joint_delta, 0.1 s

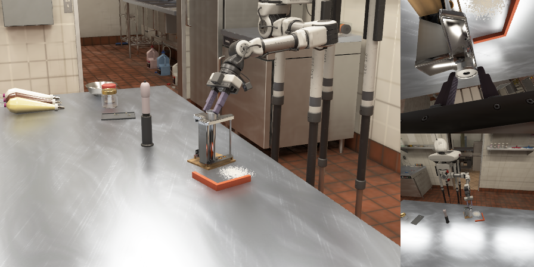R joints -97 92 95 96 106 50 -22, 711 466 194, 57 26 -78, -31 95 9, 38. Torso joints 671. Base. Camera 1357 2042 648, -34 -89 -30, -93 36 -1

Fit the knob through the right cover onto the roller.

R532508494446423551544490 B500500500
